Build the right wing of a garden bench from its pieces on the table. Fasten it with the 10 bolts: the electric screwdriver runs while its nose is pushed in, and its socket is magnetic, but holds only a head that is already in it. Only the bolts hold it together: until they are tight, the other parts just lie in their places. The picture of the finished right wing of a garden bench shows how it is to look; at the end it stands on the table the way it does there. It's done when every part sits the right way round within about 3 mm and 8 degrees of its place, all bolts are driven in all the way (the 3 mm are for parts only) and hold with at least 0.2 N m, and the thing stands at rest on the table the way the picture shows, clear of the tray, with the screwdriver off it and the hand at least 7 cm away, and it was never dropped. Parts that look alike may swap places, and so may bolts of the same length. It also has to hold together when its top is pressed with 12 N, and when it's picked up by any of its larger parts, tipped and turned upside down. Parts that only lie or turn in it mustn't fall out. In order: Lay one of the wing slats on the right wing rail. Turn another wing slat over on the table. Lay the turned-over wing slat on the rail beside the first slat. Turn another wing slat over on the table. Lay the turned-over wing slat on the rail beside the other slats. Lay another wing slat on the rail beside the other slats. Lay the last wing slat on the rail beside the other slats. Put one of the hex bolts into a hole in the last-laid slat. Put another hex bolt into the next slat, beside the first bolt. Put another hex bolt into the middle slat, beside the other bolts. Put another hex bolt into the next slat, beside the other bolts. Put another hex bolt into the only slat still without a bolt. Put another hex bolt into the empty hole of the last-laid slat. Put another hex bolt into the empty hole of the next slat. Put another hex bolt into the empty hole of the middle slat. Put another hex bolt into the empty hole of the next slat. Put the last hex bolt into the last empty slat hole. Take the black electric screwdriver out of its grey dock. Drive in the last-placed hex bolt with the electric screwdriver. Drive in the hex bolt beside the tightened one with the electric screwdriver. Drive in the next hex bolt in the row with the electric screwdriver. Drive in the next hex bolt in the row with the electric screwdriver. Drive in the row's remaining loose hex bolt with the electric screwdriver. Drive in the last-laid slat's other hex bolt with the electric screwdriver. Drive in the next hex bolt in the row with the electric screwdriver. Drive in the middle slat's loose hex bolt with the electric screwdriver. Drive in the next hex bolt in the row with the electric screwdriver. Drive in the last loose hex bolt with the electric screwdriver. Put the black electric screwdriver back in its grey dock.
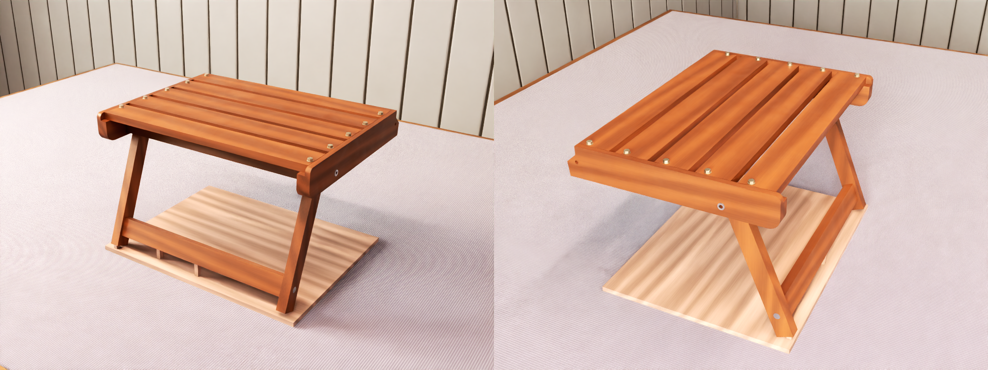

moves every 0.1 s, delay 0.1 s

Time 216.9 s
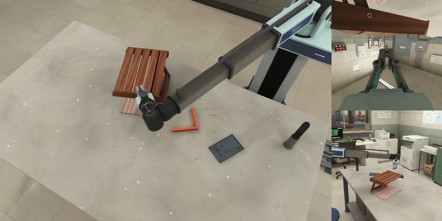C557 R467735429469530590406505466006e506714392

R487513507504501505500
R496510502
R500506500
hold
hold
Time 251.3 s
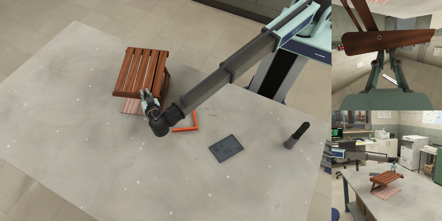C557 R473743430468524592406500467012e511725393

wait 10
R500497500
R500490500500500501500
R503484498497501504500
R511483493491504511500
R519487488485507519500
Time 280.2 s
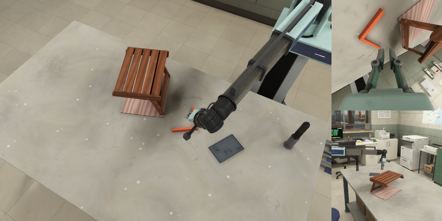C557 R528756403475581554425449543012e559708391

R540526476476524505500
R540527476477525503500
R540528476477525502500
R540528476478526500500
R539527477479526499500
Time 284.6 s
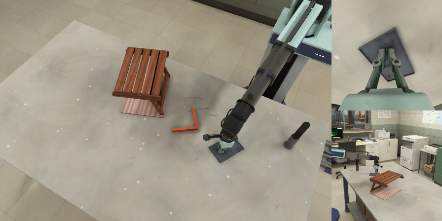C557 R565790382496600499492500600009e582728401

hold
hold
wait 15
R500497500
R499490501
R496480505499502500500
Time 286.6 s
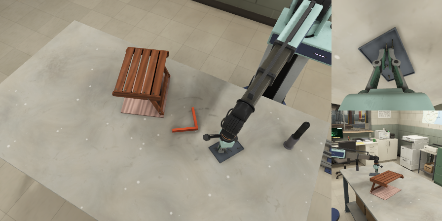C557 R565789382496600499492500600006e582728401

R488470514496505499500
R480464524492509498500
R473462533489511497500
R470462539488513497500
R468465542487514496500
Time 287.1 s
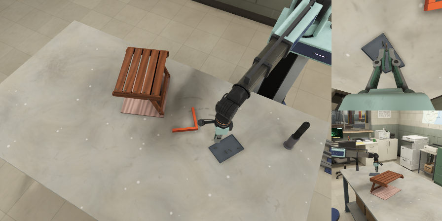C557 R557775391498599490504510599006e576716411

R468467542487515496500
R468470542486515495500
R468471543486514495500
R468471544486514494500
R467471544487514493500
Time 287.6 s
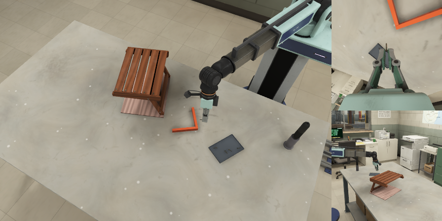C557 R543760410501595469527530592006e564705439

R466472544487514492500
R465474544487514491500
R466474544487514491500
R466474544487513491500
R466475544487513490500
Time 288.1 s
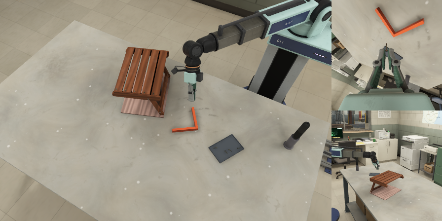C557 R527748430504586449550542575006e549698465

R464476544487512489500
R463476545488512488500
R462477545488512488500
R461480545488511488500
R460484545488511488500
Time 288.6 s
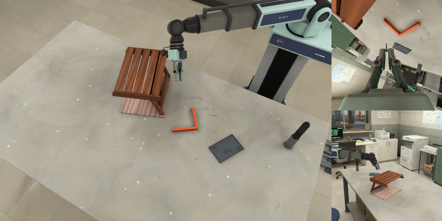C557 R510737450507573433571544555006e533695491

R458488545488510487500
R457490545488510487500
R455492545488510486500
R455494545489509486500
R455495546489508486500
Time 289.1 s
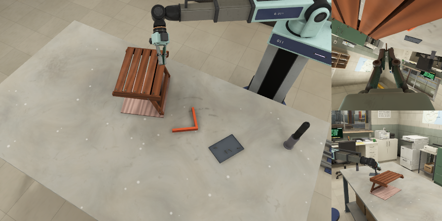C557 R491731471509558419586536535006e514697515

R455497546489507486500
R454499545489507485500
R454501543489507485500
R455503542489506485500
R457505541490506485500
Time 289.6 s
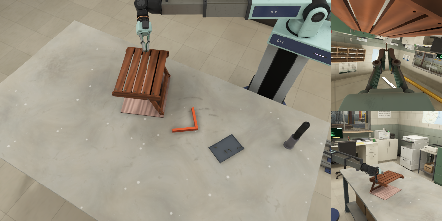C557 R470730491511540409596520520006e492704538

R459508539490505486500
R463511535492504487500
R469513528493503490500
R478514521495502493500
R488513512497501496500
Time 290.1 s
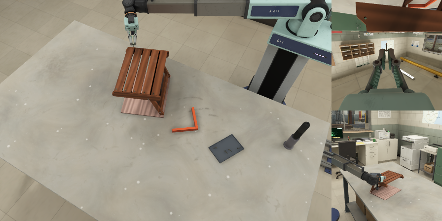C557 R454735507512526404599502513006e473716556

R496511506
hold
hold
hold
hold
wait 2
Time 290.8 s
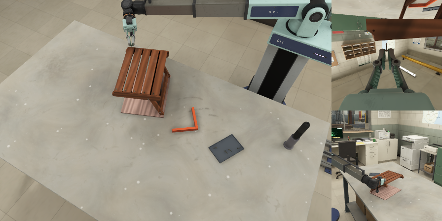C557 R452738510512524404599500512006e470721559

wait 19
R500501500
R500503500
R501505499
R501505500
R501504500
hold
R500502501
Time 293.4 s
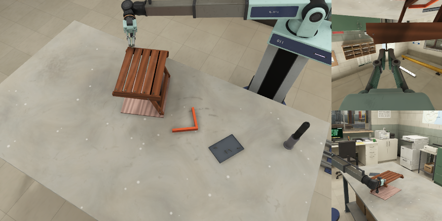C557 R452740510512524404599500512006e470723559

hold
R499502500
hold
R500503500
R500500500
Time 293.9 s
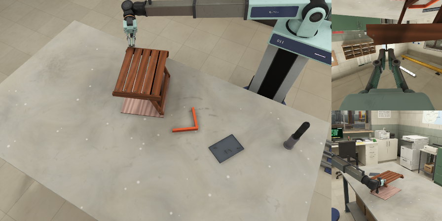C557 R452740510512523403599500512006e470723560

R500499500
hold
hold
hold
hold
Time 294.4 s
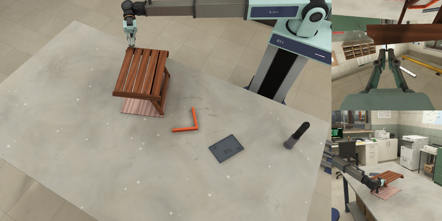C557 R452740510512524404599500512006e470723560

hold
hold
hold
hold
hold
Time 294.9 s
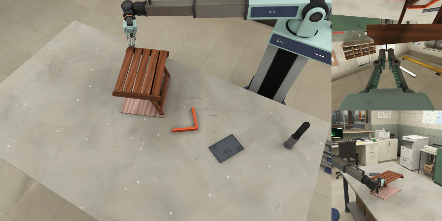C557 R452740510512524404599500512006e470723560

hold
hold
hold
hold
hold
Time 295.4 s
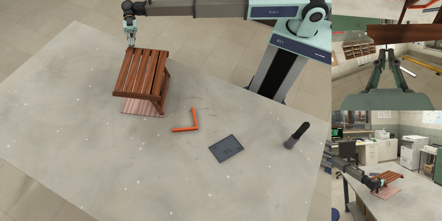C557 R452740510512524404599500512006e470723560

hold
hold
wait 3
R499499499
hold
R500499499
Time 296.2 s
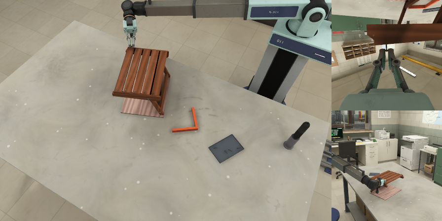C557 R452740510512524404599500512006e470723560

R500501500
hold
R500502500
R500503500
R500504500
R500500500
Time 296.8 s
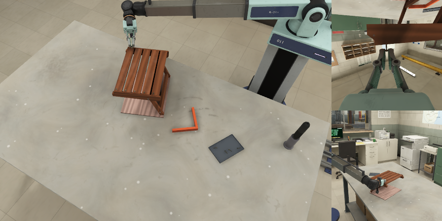C557 R452740509512523403599501512006e470723559

hold
hold
hold
hold
hold
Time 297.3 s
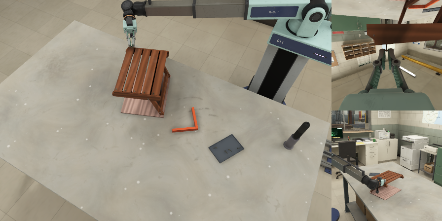C557 R452740509512524404599500512006e470723559

hold
hold
hold
hold
hold
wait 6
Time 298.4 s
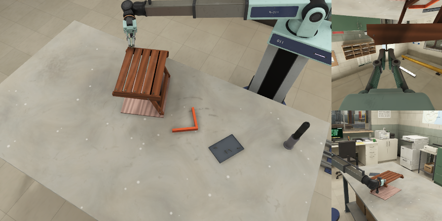C557 R452740509512524404599500512006e470723559

hold
hold
hold
hold
hold
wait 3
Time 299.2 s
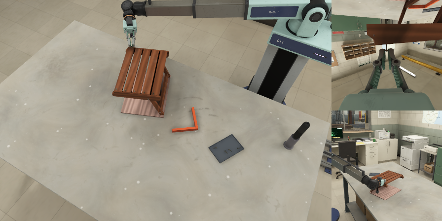C557 R452740509512524404599500512006e470723559

R501500500
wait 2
R500501500
hold
R500502500
hold
R500503500
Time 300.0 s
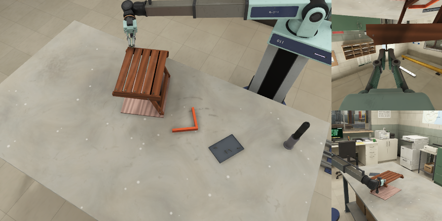C557 R452740509512523403599500512006e470723559

R500504500
R500500500500500500500
hold
hold
hold
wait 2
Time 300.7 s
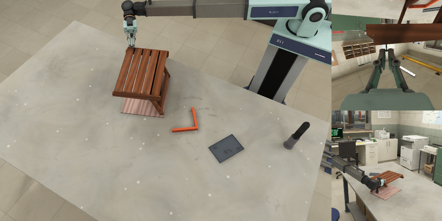C557 R452740509512523403599501512006e470723559

hold
hold
hold
hold
hold
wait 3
